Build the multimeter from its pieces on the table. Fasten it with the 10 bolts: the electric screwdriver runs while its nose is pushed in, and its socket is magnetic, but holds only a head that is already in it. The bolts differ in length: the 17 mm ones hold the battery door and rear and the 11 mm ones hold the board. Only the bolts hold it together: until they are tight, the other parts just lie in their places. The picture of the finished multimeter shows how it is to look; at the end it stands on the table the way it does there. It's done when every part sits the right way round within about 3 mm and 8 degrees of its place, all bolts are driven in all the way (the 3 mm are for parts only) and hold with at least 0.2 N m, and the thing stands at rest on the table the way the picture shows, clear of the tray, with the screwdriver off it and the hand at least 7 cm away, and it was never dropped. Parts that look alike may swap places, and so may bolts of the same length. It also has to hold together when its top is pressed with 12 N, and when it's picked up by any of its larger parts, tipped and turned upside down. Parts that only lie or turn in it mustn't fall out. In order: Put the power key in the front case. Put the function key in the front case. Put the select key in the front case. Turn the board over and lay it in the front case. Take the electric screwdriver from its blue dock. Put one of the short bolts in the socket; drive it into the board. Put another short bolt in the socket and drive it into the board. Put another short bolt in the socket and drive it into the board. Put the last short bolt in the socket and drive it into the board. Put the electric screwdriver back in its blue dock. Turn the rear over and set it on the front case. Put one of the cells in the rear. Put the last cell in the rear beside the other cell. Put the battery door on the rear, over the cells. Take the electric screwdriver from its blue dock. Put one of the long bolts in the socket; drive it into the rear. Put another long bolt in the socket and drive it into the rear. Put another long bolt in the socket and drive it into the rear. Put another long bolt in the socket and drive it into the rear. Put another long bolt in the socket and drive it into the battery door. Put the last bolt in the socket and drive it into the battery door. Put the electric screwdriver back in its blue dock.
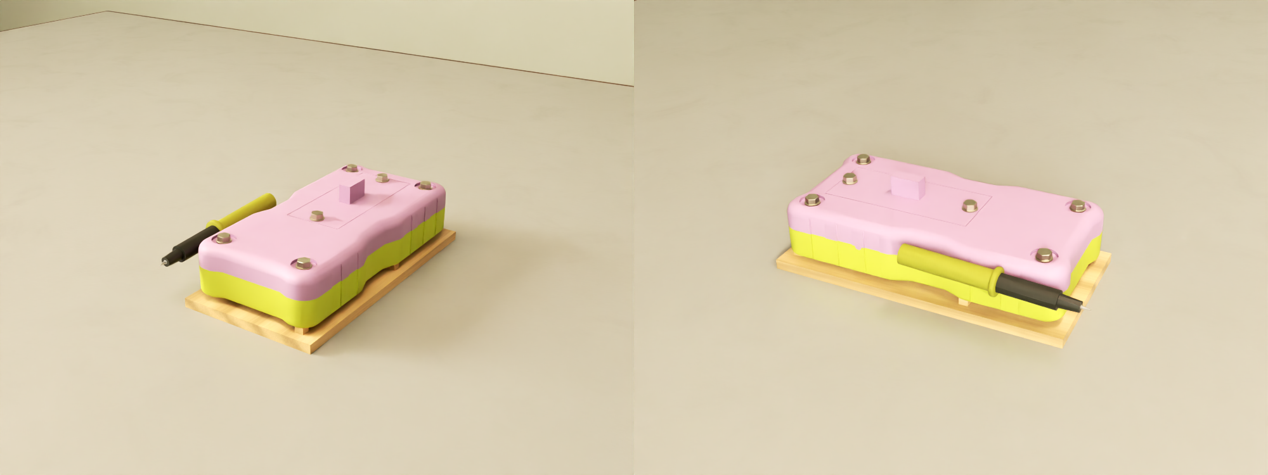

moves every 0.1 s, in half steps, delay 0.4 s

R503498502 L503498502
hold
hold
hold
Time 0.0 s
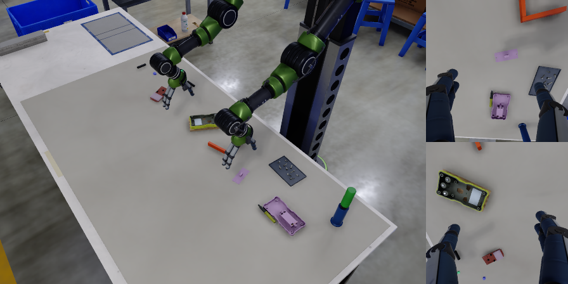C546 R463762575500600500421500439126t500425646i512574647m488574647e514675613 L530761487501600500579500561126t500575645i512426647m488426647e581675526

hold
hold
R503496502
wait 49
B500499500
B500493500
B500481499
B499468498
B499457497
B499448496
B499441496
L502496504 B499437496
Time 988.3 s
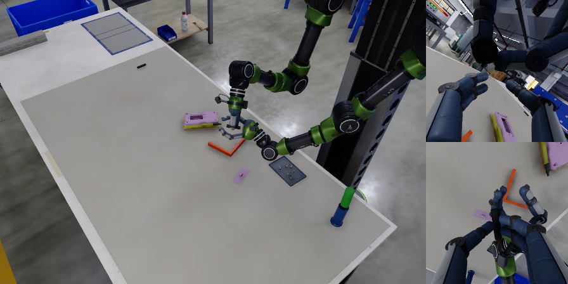C546 R524750519496600500521501598007t500487645i512511646m488512646e593736577 L515760530403479506518444581030t500524646i512477647m488477647e632726505

L492498497
hold
Rm500493497 L503496500
hold
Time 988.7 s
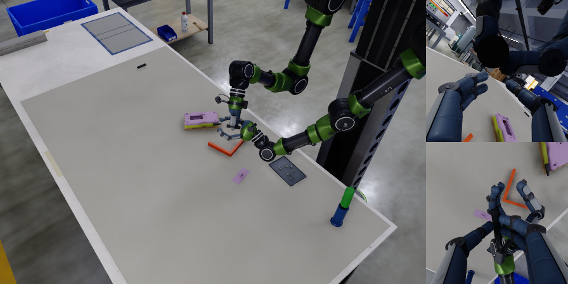C546 R524750519496600500521501598007t500487645i512511646m488512646e593736577 L512760529403478506518444581030t500524646i512477647m488477647e624722505

hold
hold
hold
hold
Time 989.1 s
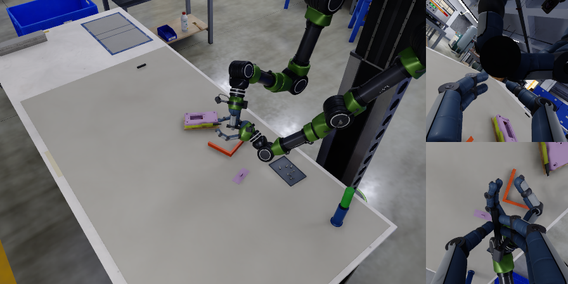C546 R524750519496600500521501598007t500487645i512511646m488512646e593736577 L511760528403478506518444581030t500524646i512477647m488477647e623721505

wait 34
L514498498
Rm500494498 L527498495
L549500490
L562498485
Rt500509496 L562500485
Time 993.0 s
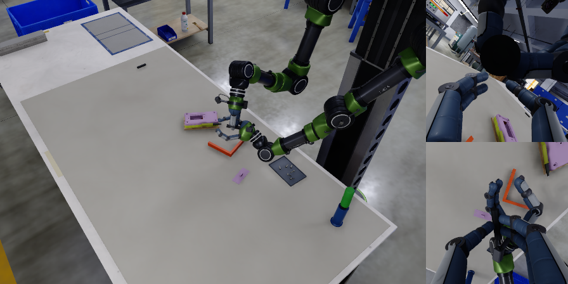C546 R524750519496600500521501598007t500487645i512511646m488512646e593736577 L511760528403479506518444581030t500524646i512477647m488477647e624721505

L551500489
R502498501 L532500495
Rm500493497
L506498499
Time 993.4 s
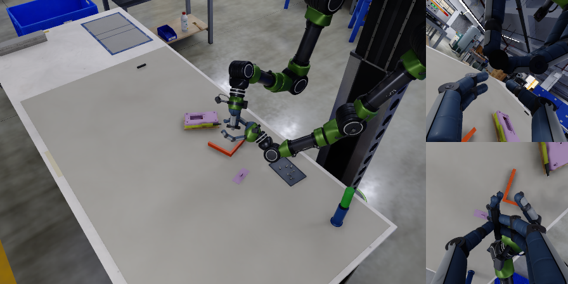C546 R524750519496600500521501598007t500487645i512511646m488512646e593736577 L520760526402479506517444581030t500524646i512477647m488477647e641731504

Rt500508497
hold
hold
hold
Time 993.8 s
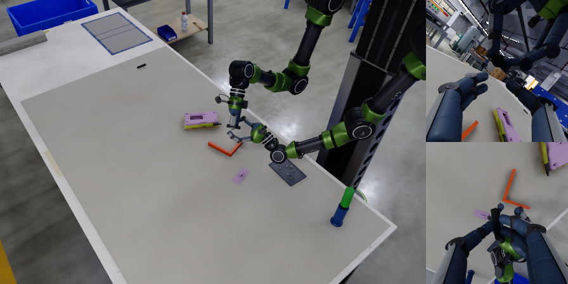C546 R524750519496600500521501598007t500487645i512512646m488512646e593736577 L523761526403479506518444581030t500524646i512477647m488477647e645733503

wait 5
R499498502502498501500
R492498507506494505500
R478498516511488511500
R463496524518482516500
R450496532521478522500
R443494537526476525500
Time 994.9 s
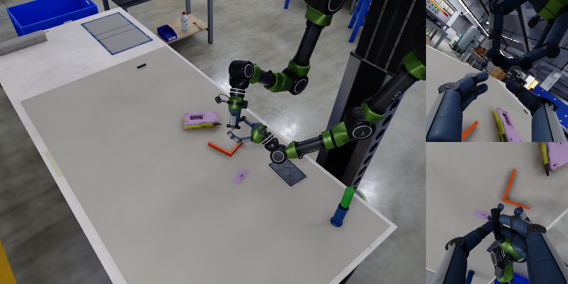C546 R524750519496600500520501598007t500487645i512512646m488512646e593736577 L524761526403479506518444581030t500524646i512477647m488477647e645733503

R441492540527474527500
R441492540529472525500
R442492538527472524500
R444494535528472522500
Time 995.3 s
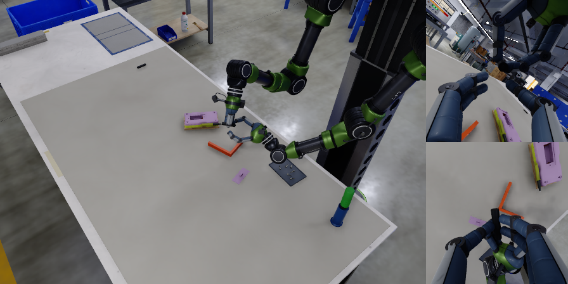C546 R517750524486598510510492599007t500487645i512511646m488512646e590735576 L524761526403479506518444581030t500524646i512477647m488477647e645733503

R447494535530470521500
R450492532531468519500
R451490530529468518500
R451492530529468518500
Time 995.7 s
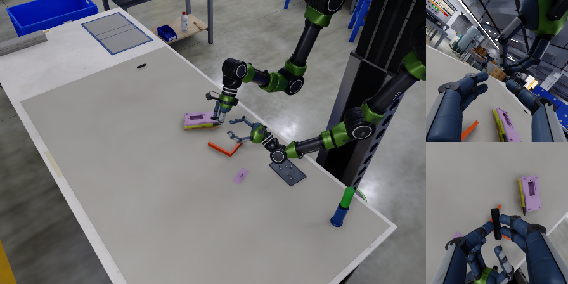C546 R505748531469592522496476597007t500487645i512511646m488512646e587734574 L524761526403479506518444581030t500524646i512477647m488477647e645733503

R452494529530470516500
R452494529530468513500
R455494525530468511500
R457496525530466511500
